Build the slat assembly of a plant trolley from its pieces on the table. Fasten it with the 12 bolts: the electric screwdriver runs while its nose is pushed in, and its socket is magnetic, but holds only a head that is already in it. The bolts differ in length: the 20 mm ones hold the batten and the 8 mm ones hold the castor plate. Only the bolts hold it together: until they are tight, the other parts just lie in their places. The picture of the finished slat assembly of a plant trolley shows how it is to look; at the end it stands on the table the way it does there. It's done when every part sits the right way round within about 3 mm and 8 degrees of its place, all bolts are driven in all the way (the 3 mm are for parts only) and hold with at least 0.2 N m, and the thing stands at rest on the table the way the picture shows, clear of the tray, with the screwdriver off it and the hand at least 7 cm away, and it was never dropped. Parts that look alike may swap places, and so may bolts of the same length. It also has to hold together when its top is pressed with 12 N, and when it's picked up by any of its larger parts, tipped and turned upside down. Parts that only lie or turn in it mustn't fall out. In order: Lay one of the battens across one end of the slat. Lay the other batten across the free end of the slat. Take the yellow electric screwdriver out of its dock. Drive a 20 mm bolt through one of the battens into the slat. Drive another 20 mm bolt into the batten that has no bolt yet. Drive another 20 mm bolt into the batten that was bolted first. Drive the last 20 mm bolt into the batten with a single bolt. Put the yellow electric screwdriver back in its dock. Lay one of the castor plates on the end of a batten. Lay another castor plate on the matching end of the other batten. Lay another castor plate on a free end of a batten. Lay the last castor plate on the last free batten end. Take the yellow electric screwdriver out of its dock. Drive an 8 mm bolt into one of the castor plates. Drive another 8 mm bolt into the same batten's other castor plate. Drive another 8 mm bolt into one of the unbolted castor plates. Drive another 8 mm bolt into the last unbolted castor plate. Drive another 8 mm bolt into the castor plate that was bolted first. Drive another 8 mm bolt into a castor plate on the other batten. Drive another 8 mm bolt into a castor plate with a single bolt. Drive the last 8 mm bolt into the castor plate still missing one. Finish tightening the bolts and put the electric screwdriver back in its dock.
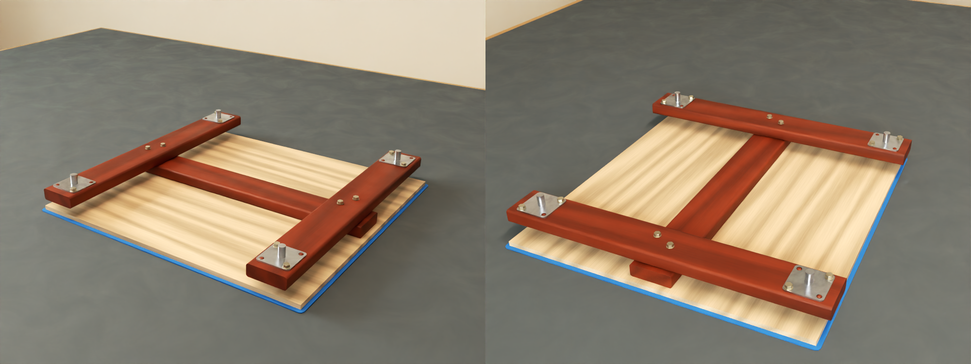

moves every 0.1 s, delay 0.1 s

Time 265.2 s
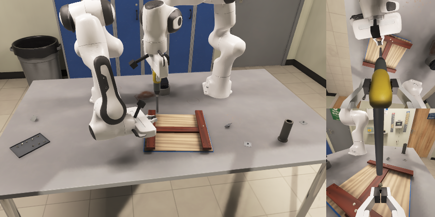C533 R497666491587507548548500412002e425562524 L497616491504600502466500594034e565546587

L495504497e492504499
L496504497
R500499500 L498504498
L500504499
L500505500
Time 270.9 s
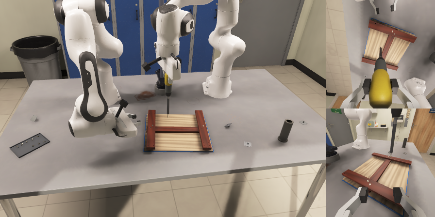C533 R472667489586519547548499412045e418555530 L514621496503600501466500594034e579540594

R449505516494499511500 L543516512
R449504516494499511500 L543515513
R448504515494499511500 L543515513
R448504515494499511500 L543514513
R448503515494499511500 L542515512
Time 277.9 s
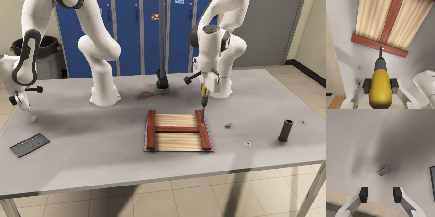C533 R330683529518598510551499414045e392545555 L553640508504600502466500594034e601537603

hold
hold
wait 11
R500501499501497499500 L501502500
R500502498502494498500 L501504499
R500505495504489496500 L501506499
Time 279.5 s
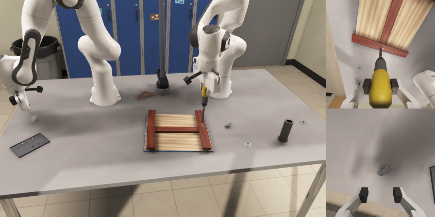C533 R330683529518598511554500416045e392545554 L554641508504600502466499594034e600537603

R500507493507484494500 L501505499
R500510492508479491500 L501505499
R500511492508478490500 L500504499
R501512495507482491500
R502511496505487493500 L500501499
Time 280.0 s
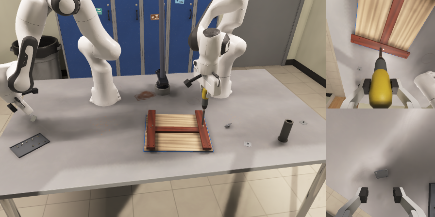C533 R330687525524593528576500435045e389551546 L554644508504600502466499594034e599537602

R501508500503493496500
R501506500 L501500501
hold
R500501500500500500500 L500500501
L499500501
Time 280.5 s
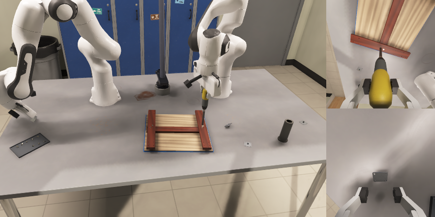C533 R331691524526589536584498445045e387554541 L554644508503600502466500594034e598537602

L499500501
L499500500
L500500499
L500501499
hold
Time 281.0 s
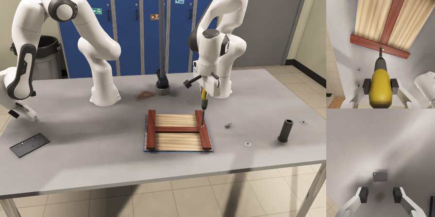C533 R331691525526589536584498445045e387554541 L554645508504600502466499594034e598537601

L501500500
hold
hold
hold
hold
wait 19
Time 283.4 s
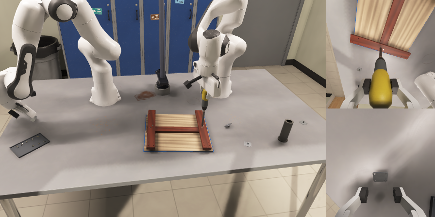C533 R331691525526589536584498445045e387554541 L554645508504600502466500594034e598537601

hold
hold
hold
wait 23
L500501500
L500504500
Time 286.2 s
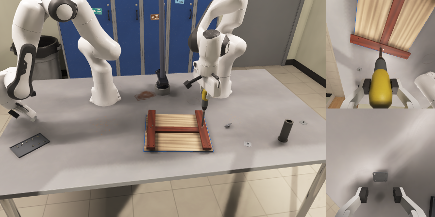C533 R331691525526589536584498445045e387554541 L554645508503600502466500594034e598537601

L500505500
L499503500
L499503500
L500503500
hold
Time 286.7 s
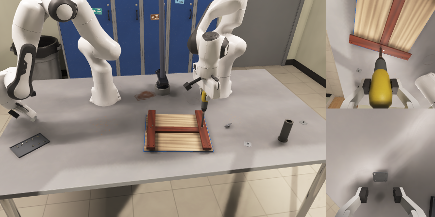C533 R331691525526589536584498445045e387554541 L554648508504600502466499594034e596537600

hold
hold
L500500500
hold
hold
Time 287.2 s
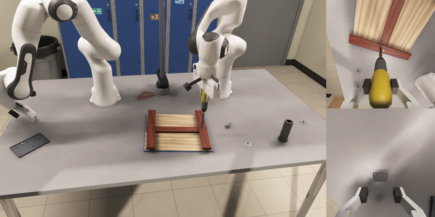C533 R331691525526589536584498445045e387554541 L554648508504600502466499594034e596537600

R501502501501499500500 L500501500
R502505502501498501500 L500502501
R503509503502498502500 L501503501
R503512504 L501504501
R504514505501499501500 L501504500
R503513506 L500505500
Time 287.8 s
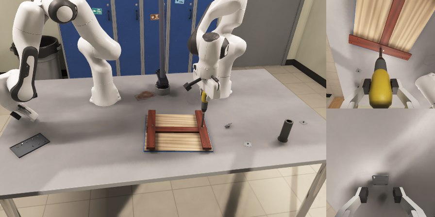C533 R332695526523589539585501447045e386557539 L554648508503600502466499594034e596537600

R503510505
R501507503 L500504501
R501504501
R501503501
R500501501
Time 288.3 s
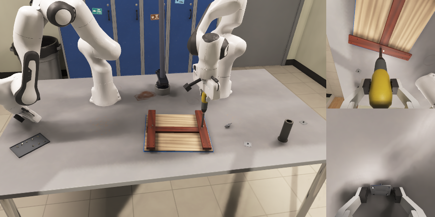C533 R333699528523589539585501448045e385558537 L554649508504600502466500594034e596537600

hold
R500500501500500500460
R500500500500500500460
R500500500500500500460 L500504501
hold
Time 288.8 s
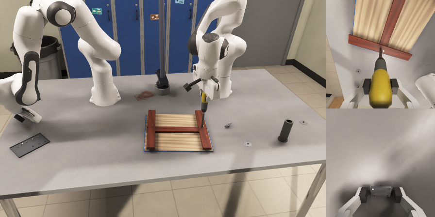C533 R333700528523589539585501448038e385558537 L554649508504600502466500594034e596537600

R500500500500500500490
R500500500500500500490
R500500500500500500490
hold
hold
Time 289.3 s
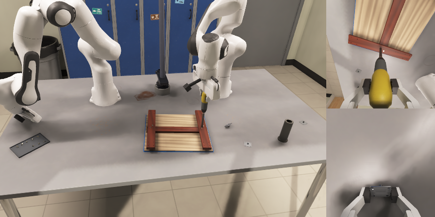C533 R333700528523589539585501448033e385558537 L554649508504600502466500594034e596537600

hold
L501504500
hold
hold
hold
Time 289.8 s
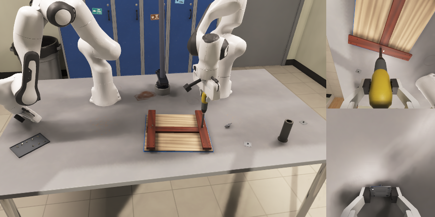C533 R333700528523589539585501448033e385558537 L554649508503600502466499594034e596537600

hold
hold
hold
hold
hold
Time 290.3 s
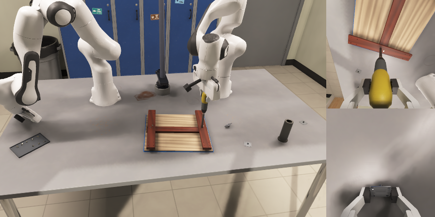C533 R333700528523589539585501448033e385558537 L554649508503600502466499594034e596537600

L500503501
hold
hold
hold
hold
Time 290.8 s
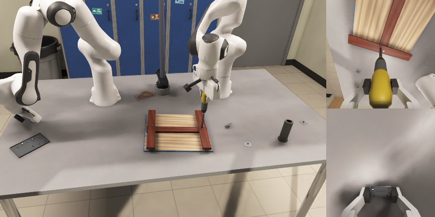C533 R333700528523589539585501448033e385558537 L554649508504600502466500594034e596537600

hold
hold
hold
hold
hold
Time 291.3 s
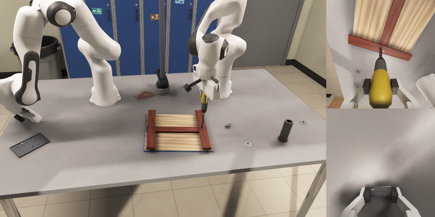C533 R333700528523589539585501448033e385558537 L554649508504600502466500594034e596537600

hold
hold
L500503500
hold
hold
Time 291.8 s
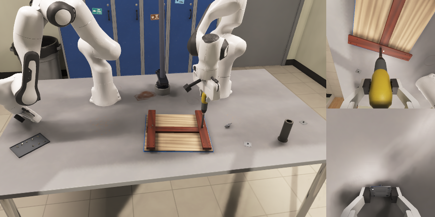C533 R333700528523589539585501448033e385558537 L554650508504600502466500594034e595537599

hold
L501503501
hold
hold
L500503500
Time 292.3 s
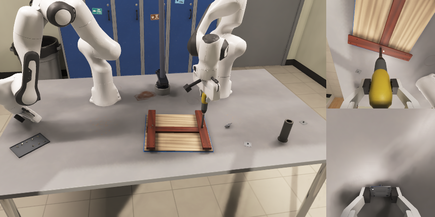C533 R333700528523589539585501448033e385558537 L554650508503600502466500594034e595537599

hold
L500503501
L500503501
hold
hold
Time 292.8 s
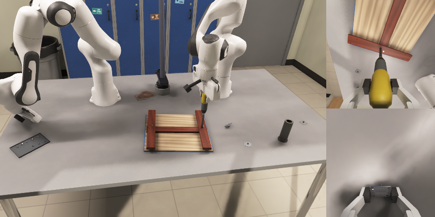C533 R333700528523589539585501448033e385558537 L554650508504600502466500594034e595537599

hold
L500504500
hold
hold
hold
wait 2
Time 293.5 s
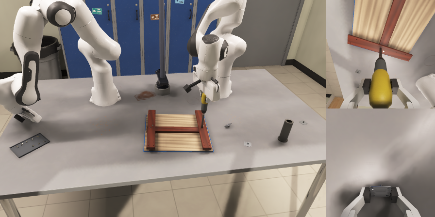C533 R333700528523589539585501448033e385558537 L554650508504600502466499594034e595537599

L501504501
hold
hold
L500504500
hold
hold
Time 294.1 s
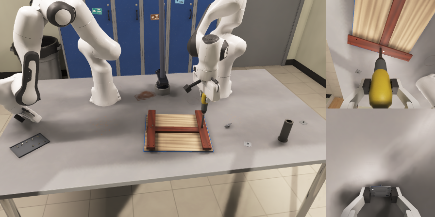C533 R333700528523589539585501448033e385558537 L554650508504600502466499594034e595537599

hold
hold
hold
hold
hold
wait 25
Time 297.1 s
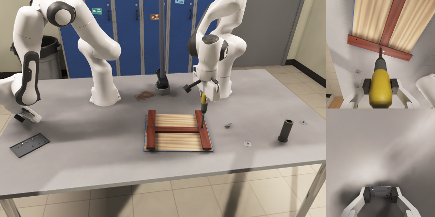C533 R333700528523589539585501448033e385558537 L554650508504600502466499594034e595537599

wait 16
L501502501
L500500500
L500499500
L500498500
L501497501
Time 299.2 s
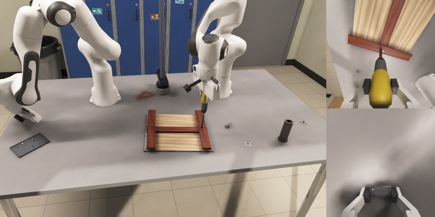C533 R333700528523589539585501448033e385558537 L554649508504600502466499594034e595537599

L501495500
L501492500
L502491500
L508489499
L519486498
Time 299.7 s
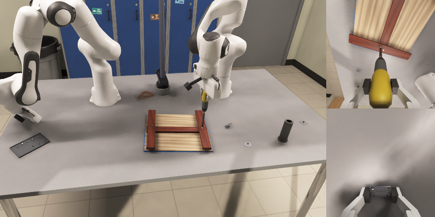C533 R333700528523589539585501448033e385558537 L555647508504600502466500594034e598537601

L530483496
L540483495e525501513
L546484494
L549485494
L549486495
